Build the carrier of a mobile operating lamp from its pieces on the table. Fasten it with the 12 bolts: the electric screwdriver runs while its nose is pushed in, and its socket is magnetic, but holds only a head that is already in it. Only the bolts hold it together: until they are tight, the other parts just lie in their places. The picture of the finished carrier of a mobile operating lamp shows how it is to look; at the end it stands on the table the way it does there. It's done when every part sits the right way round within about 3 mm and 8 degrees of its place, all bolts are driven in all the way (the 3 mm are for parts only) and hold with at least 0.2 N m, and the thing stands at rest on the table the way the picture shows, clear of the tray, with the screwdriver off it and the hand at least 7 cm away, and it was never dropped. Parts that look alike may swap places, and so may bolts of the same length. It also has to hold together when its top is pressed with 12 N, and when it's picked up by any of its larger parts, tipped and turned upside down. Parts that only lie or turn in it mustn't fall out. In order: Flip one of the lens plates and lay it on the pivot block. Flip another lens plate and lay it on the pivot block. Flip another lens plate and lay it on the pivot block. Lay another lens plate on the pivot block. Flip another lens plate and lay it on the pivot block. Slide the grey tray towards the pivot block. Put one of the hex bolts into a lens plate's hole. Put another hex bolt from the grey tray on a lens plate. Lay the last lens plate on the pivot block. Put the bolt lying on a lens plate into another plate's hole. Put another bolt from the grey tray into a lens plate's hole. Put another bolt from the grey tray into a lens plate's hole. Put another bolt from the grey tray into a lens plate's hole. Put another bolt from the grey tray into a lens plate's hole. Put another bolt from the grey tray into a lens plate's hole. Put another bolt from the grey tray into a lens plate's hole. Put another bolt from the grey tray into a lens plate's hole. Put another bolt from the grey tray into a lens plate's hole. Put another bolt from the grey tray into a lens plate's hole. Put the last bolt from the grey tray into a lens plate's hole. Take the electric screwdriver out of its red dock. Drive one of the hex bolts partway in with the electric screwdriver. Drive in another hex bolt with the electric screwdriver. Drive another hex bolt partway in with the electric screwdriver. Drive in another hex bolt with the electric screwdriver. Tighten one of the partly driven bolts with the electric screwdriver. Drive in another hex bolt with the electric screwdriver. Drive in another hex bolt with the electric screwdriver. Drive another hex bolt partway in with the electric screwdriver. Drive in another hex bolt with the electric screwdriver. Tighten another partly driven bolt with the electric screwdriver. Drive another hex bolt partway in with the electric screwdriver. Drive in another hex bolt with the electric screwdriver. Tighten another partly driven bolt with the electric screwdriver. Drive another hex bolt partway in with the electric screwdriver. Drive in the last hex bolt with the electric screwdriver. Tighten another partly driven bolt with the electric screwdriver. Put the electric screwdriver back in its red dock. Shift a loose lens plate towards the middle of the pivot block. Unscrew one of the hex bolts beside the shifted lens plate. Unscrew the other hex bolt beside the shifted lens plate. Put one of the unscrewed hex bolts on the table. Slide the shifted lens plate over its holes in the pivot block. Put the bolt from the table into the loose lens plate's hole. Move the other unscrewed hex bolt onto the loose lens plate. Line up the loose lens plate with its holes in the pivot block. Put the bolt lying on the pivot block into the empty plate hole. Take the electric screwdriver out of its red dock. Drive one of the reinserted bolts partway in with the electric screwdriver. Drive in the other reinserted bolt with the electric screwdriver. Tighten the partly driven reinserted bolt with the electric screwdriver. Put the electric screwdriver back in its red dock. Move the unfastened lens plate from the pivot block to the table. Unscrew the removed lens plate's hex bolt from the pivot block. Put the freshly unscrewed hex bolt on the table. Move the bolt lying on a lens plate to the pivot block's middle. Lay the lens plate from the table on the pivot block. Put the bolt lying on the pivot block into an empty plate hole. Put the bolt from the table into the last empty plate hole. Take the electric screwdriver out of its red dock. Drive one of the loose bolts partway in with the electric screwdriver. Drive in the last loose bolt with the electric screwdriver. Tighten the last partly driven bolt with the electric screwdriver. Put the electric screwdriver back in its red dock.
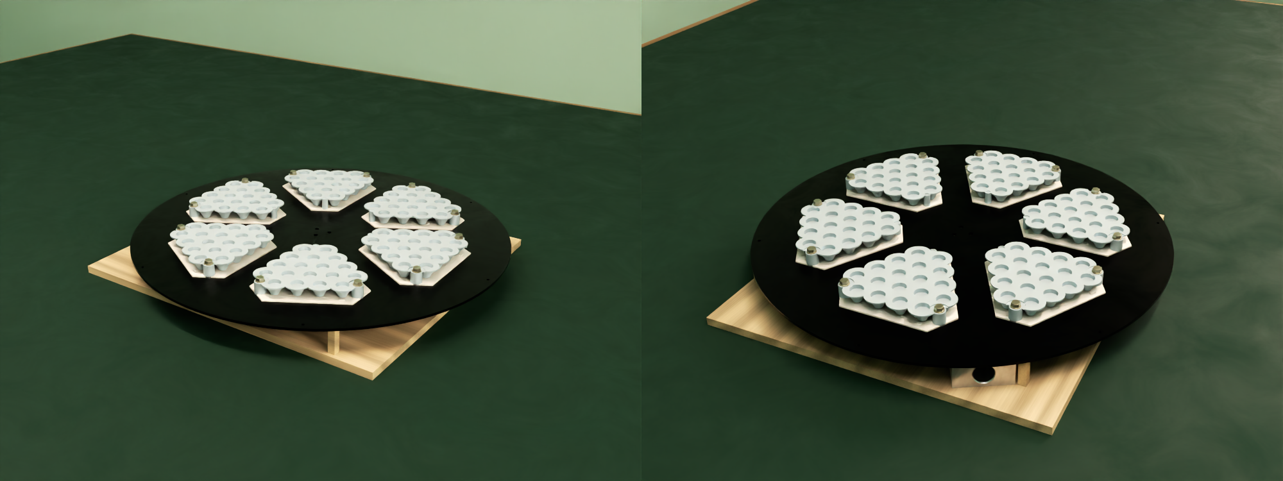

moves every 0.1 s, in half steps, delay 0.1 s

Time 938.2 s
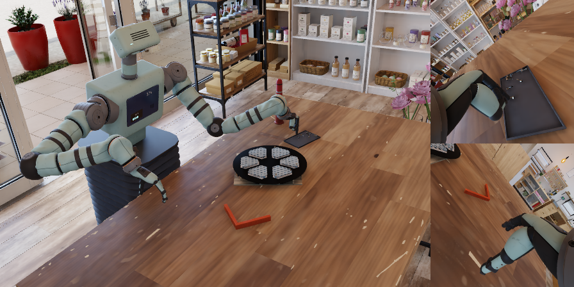C529 R431717557502600499589498454081t513489603i518587605m503589605e336683560 L579745708516598487440499420000t518463567i515460604m505463562e486725693

Le496464439
Le499458439
Le501452443
Le502448448
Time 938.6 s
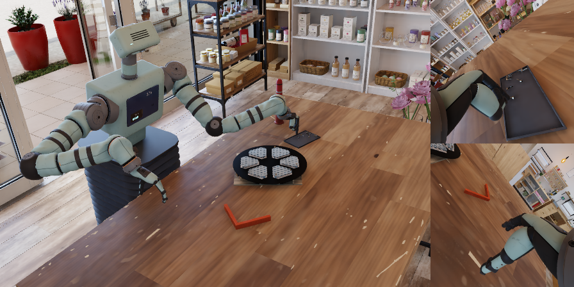C529 R431717557502600499589498454081t513489603i518587605m503589605e336683560 L579745708516598486440499420000t518463567i515460604m505463562e485716680

Le505448456
hold
hold
hold
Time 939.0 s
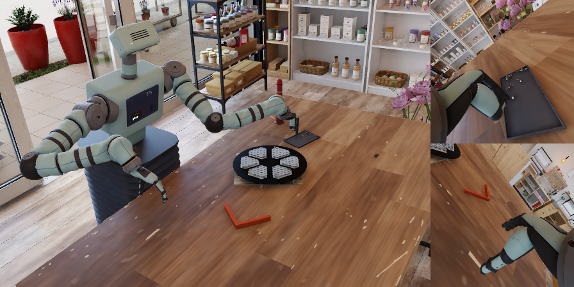C529 R431717557502600500589498454081t513489603i518587605m503589605e336683560 L579745707516598487440499420000t518463567i515460604m505463562e486710674

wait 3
Lt500500501i500498501
Lt499501511i498488503
Lt498512530i498471504
Lt496535535i498459500
